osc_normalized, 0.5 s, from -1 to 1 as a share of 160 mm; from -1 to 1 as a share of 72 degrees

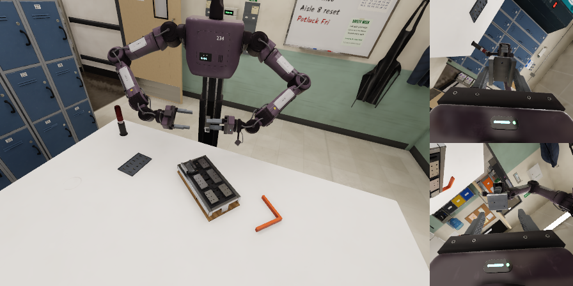R 385 -74 249, 0 100 0, -86 0 51, 74. L 392 29 242, 0 -100 -6, 51 -5 86, 52. Base. Camera 1203 79 753, -79 -1 -61, -8 99 9

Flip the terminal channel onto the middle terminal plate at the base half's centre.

[0.004, -0.018, -0.003, 0.000, 0.000, 0.000, -0.35, 0.335, 0.119, -0.248, 0.392, 0.033, 0.007, 0.23, 0.000, 0.000, 0.000]
